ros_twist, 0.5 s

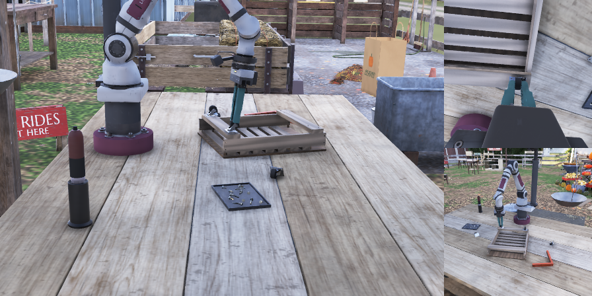R 319 -46 105, -12 -6 -99, 30 -95 2, 11. Camera 271 -1607 475, 1 96 -28, 100 0 2

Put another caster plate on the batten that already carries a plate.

twist: {linear: {x: 0.000, y: 0.001, z: -0.007}, angular: {x: 0.00, y: 0.00, z: 0.00}}
gripper: {position: 0.006}
